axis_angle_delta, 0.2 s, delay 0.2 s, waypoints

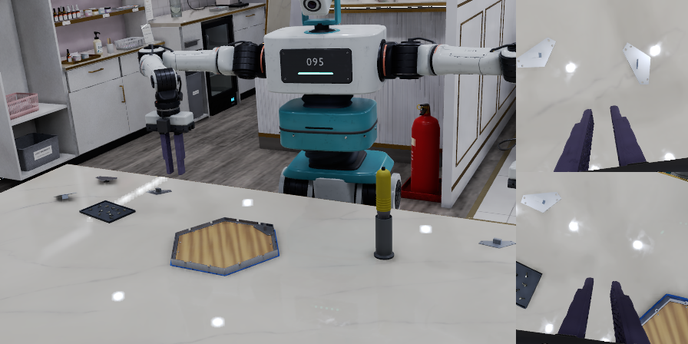R 329 -371 131, 0 0 -100, 1 100 0, 26. L 467 579 79, 0 0 -100, 19 98 0, 26. Base. Camera 1833 517 721, -87 -37 -34, -36 93 -7

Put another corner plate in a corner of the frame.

right position: 0.0 0.0 -0.1; rotation: -0.42 0.29 0.86 0.2
left position: -3.9 7.1 -2.0; rotation: 0.12 0.00 -0.99 5.0
base: 0.0 0.0 0.0
